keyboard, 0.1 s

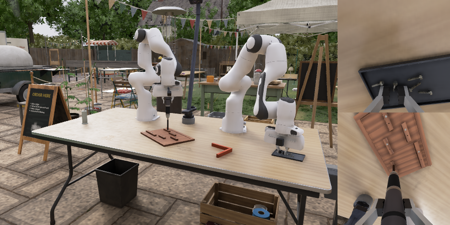R -6 294 1690, 0 100 -1, -99 0 -10, 30. L 605 495 1292, 0 100 0, 70 0 -72, 13. Camera 511, 0 21 98, 100 0 0

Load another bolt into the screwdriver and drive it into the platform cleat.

R> x30 L> x13
